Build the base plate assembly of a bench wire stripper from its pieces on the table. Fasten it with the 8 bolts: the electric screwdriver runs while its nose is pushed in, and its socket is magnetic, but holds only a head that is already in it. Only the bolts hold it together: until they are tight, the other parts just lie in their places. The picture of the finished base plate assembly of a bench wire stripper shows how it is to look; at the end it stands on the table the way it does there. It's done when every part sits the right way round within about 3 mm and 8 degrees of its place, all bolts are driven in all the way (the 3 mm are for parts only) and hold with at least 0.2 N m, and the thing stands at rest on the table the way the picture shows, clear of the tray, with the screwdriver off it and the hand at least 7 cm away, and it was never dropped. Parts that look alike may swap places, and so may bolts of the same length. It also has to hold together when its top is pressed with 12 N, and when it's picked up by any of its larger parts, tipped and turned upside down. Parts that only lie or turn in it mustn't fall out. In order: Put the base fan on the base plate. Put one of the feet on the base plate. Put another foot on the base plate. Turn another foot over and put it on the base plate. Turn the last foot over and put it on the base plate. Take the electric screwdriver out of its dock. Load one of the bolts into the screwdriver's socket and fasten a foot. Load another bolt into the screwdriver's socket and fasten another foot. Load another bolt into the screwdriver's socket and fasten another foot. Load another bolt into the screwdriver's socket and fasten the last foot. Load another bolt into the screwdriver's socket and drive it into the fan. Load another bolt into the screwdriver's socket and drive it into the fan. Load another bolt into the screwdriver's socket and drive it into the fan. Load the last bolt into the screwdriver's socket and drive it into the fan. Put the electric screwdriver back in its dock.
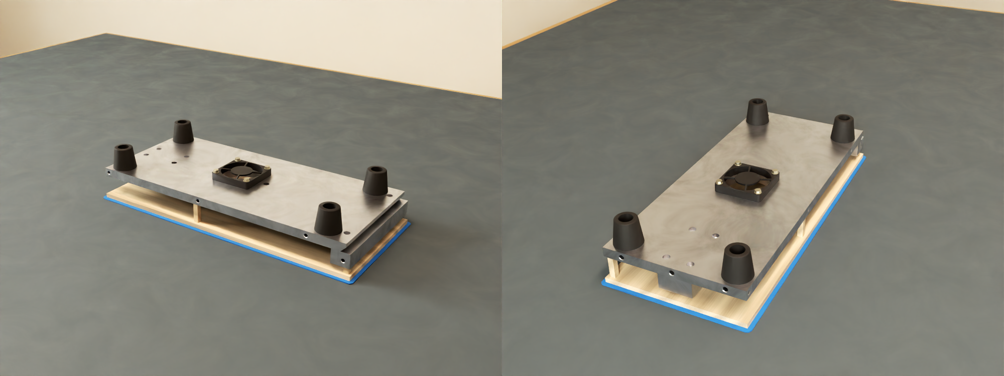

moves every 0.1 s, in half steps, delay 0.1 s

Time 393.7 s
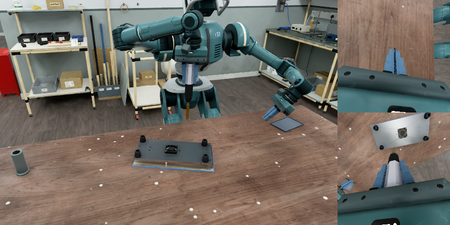C528 R523581469499600500400499506029e456547500 L612640507434575503488486598002e662602581

R593498548 L400468469490510556500
R593500548 L400466471491508557500
R591500547 L406466469490506556500
R591498547 L412468467489504552500
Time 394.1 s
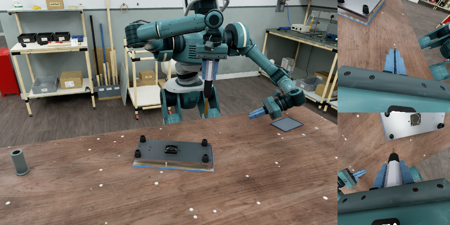C528 R542581479498600499400498506029e469543496 L591633500410543504499490599002e653612574

R591498547 L421472471490504547500
R591500547 L436476478491502538500
R586500546 L453484486495502529500
R584502545 L465490490496502520500
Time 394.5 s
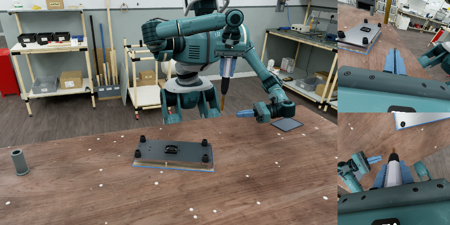C528 R559581488498600500400498506029e486541495 L577628495401516505504497600002e641620568

R568500535 L481494493497500511500
R545500523 L493498498
R523498512 L498500501
R508498504
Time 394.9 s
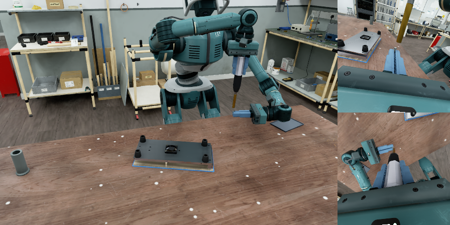C528 R574581496499600500400499506029e499540497 L573626494400506505505499600002e636623566

hold
hold
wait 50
R499502496
R498508492
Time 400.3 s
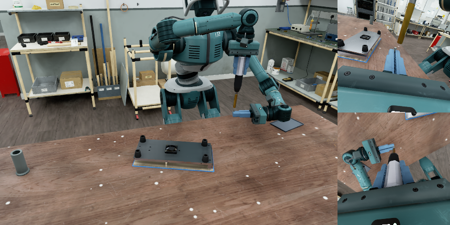C528 R574582496499600500400499506029e500540497 L573626494400506505505499600002e636623566

R498512492
R499516496 L500498500
R500518500
R498518501
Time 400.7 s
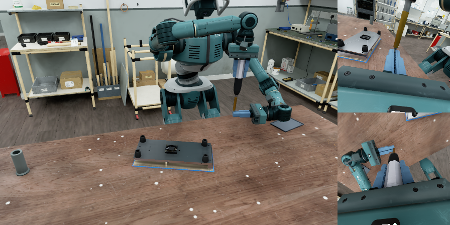C528 R574585495499600500400499506029e499541496 L573626494400506505505499600002e636623566

R500518500
R500514500
R500508500 L500492500499500503507
L498494501
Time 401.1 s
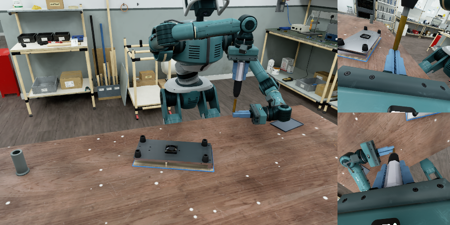C528 R574587495499600500400499506029e499542496 L573627494400507505505499600002e637623566

hold
R500506500
L500496500
R501508502
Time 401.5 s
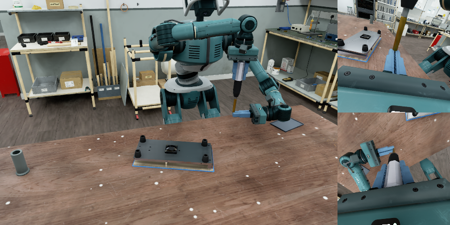C528 R574587495499600500400499506029e499542496 L573626494400507505505499600002e636623566

hold
hold
R500506500 L500496500501500502507
hold
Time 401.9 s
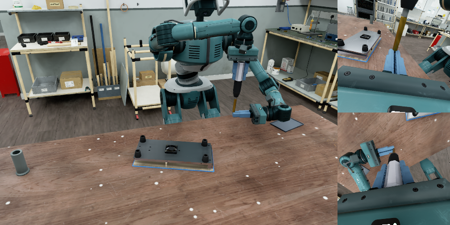C528 R574587495499600500400499506029e499542496 L573626494400507505505499600003e636623566

hold
hold
hold
hold
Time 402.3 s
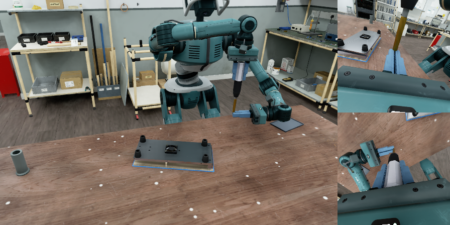C528 R574587495499600500400499506029e499542496 L573626494400507505505499600003e636623566

hold
hold
hold
hold
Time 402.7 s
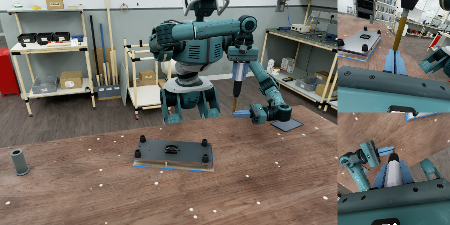C528 R574587495499600500400499506029e499542496 L573626494400507505505499600003e636623566

hold
hold
hold
hold
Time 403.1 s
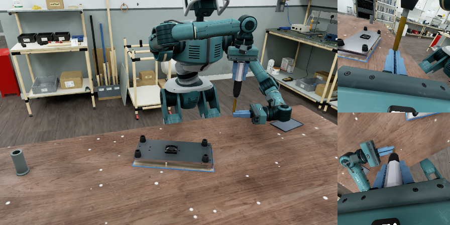C528 R574587495499600500400499506029e499542496 L573626494400507505505499600003e636623566

hold
R500504500
R500496500
R500494500 L500498500500500500514
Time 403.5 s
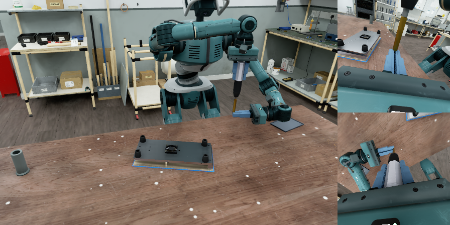C528 R574587495499600500400499506029e499542496 L573626494400507505505499600003e636623566

L500498500500500500511
hold
hold
R492502494 L511500501
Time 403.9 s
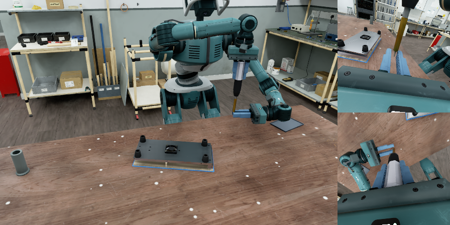C528 R574586495499600500400499506029e499542496 L573626494400506505505500600014e636623566

R478502484 L527500500
R457502470 L550498499
R439506461 L570496501
R431506455 L582494501
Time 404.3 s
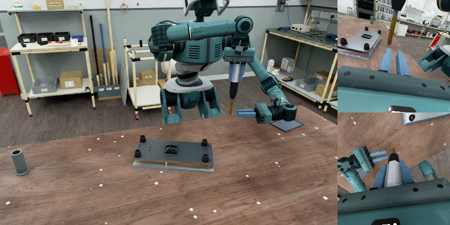C528 R567587490499600499400499506029e495543495 L580625493400506505505499600014e638621566

R426506452 L584494498
R426504452 L581492497
R424506453 L584488498
R425506455 L582488501
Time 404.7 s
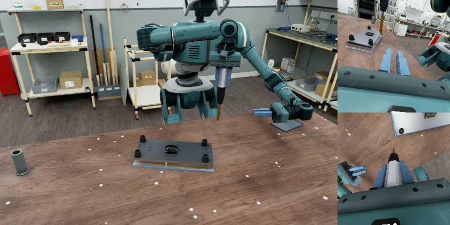C528 R552589480499600500400499506029e481546494 L598624493400506505505499600014e643617566

R430506457 L576490501
R429506456 L565492500
R430508453 L546494500
R427506450 L527494500
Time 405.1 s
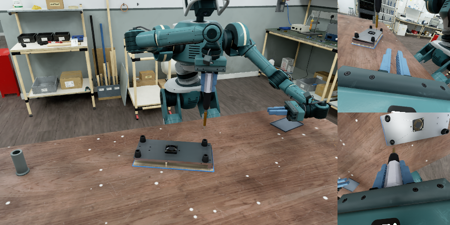C528 R537591471499600500400499506029e469549495 L613622493400506504504499600014e647611564

R429504449
R430504451 L502500499
R433504454
R433508456
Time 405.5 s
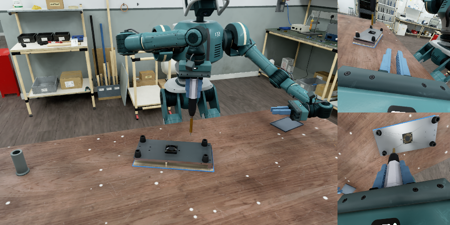C528 R524592461499600500400499506029e460551497 L615621493400506505505499600014e647610562

R439514459
R452524469
R473536481
R487544494
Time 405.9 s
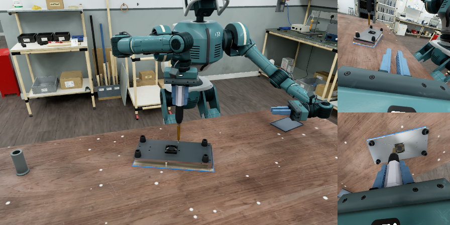C528 R511597452499600500400499506029e454554499 L615621493400506505505499600014e647610562

R496540501
R499526503
R501510502
hold
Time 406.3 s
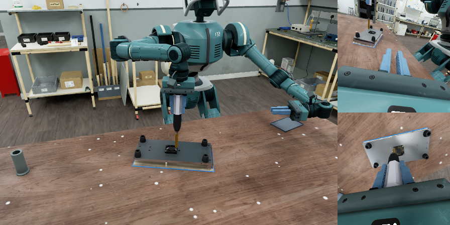C528 R510605452499600500400499506029e452558499 L615621493400506505505499600014e647610562

hold
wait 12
R501500502
R499502503
hold
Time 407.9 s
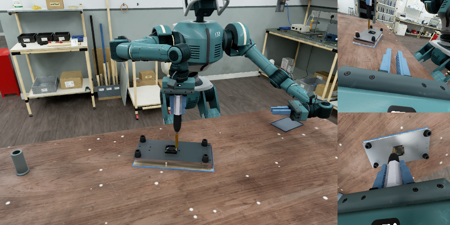C528 R510605453499600500400499506029e452558499 L615621493400506505505499600014e647610562

R498502501
R500504500
R500506500
R500506500
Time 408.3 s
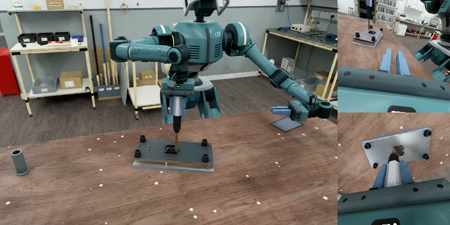C528 R509606453499600500400499506029e452558499 L615621493400506505505499600014e647610562

R500508500
R500510500
hold
R501500502
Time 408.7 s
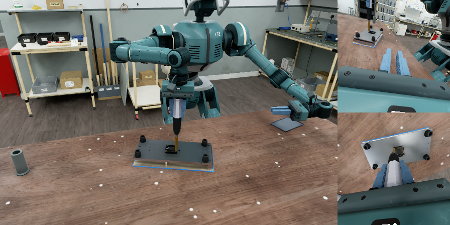C528 R509608452499600500400499506029e452559499 L615621493400506505505499600014e647610562

R501504502
R500508500
R500508500
R500510500
